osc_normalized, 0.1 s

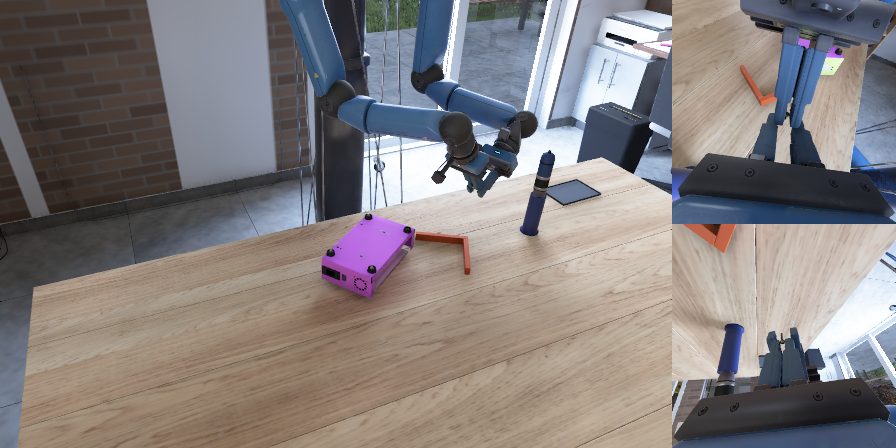R 415 161 887, -19 52 -83, -94 -35 0, 6. L 411 171 861, 30 -76 -57, -93 -37 0, 22. Base. Camera 1356 -606 1547, -77 31 -56, 37 93 0

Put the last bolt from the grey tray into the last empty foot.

[-0.001, -0.003, 0.002, 0.000, 0.000, 0.000, 1.00, -0.001, 0.004, 0.005, 0.000, 0.000, 0.000, 0.53, 0.000, 0.000, 0.000]
